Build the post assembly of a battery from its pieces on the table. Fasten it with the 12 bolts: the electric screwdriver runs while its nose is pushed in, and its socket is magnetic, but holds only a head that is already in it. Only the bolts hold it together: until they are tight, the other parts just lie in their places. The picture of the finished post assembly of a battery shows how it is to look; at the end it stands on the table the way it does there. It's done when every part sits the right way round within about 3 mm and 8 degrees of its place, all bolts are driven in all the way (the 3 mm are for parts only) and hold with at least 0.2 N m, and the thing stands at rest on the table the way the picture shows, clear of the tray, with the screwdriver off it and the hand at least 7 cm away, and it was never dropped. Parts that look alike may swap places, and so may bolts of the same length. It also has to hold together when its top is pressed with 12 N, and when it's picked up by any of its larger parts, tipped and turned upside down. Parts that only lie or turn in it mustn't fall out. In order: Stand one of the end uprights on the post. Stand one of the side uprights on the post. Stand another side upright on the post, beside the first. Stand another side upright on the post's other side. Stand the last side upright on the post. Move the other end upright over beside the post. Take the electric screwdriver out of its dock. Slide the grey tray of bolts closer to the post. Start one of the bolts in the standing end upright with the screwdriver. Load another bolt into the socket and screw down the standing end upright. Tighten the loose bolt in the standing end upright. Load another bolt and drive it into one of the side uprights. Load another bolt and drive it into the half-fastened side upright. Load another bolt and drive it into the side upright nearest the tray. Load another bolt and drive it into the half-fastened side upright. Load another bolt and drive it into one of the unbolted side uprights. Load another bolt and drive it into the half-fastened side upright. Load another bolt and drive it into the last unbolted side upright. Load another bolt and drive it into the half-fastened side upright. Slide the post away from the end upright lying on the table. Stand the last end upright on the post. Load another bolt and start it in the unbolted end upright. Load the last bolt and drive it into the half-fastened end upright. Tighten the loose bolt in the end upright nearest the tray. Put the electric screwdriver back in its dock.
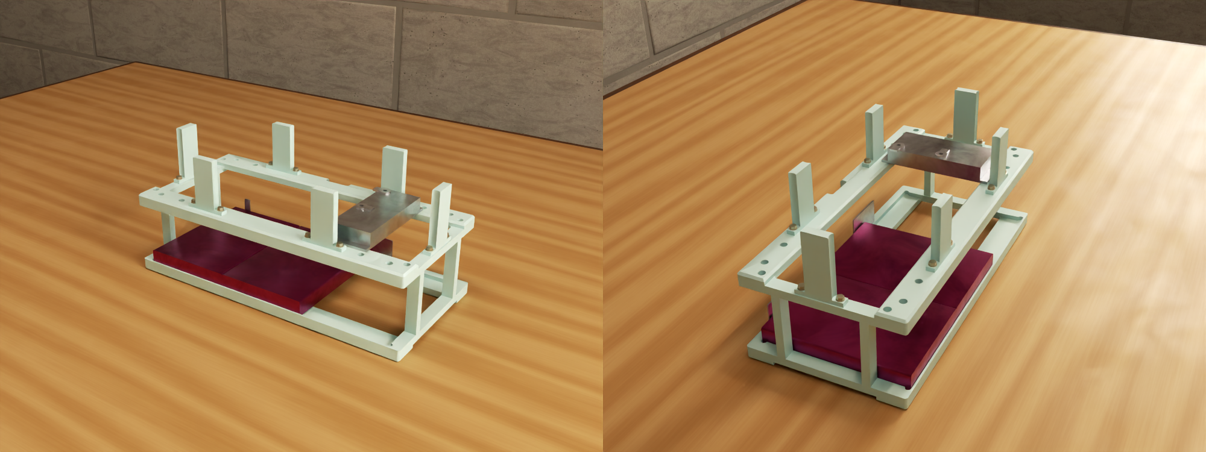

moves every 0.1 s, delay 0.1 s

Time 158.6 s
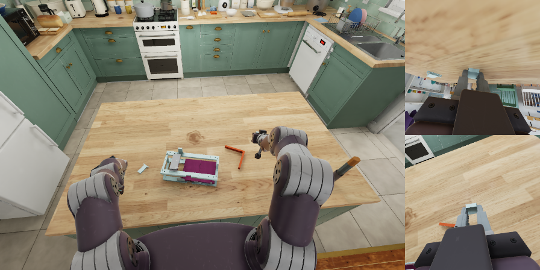C550 R581696411509564576599500488022e565604325 L380734324466577446585500448023e421639314

L500499499500500500497
L500499499501500500497
L500500499501500500497
L500499499500500500497
L500499499500500500497
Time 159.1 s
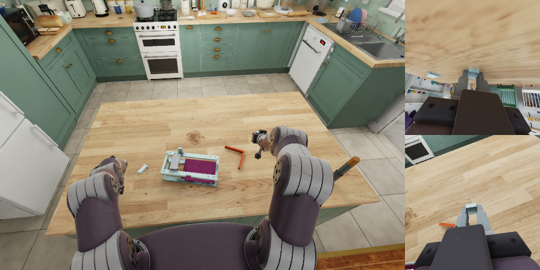C550 R581696411509564576599500488022e564604326 L380734324466577446585501448022e421639314

L500500500500500500497
L500499499500500500497
L500499499500500500497
L500500499500500500497
L500500500500500500497
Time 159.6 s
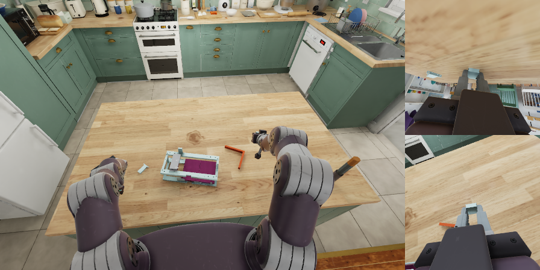C550 R581696411509564576599500488022e564604325 L380734324466577446585500448022e421639314

L500499499500500500497
L500499499501500500497
L500500499501500500497
L501499499500500500497
